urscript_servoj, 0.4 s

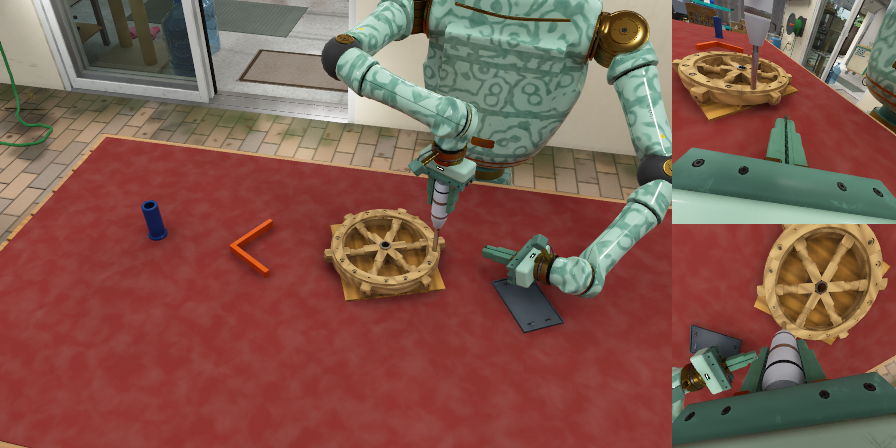R joints 99 16 -96 92 -120 100 -117, 480 -27 189, 0 1 -100, -32 -95 -1, 37. L joints 55 34 -75 63 -63 86 -137, 449 94 54, -30 -91 -27, -95 31 1, 2. Torso joints 308. Base. Camera 1419 131 985, -67 -29 -68, -39 92 -1
servoj([1.7305, 0.2782, -1.6840, 1.5974, -2.0984, 1.7521, -2.0356]) # right
rq_move(170) # right
servoj([0.9594, 0.5851, -1.3067, 1.0937, -1.1004, 1.5038, -2.3827]) # left
rq_move(251) # left
set_torso([0.308])
set_base([0.000, 0.000, 0.0000])

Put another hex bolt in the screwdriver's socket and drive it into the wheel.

servoj([1.7470, 0.2790, -1.6826, 1.6029, -2.0876, 1.7605, -2.0569]) # right
rq_move(192) # right
servoj([0.9593, 0.5851, -1.3067, 1.0947, -1.1006, 1.5031, -2.3824]) # left
rq_move(255) # left
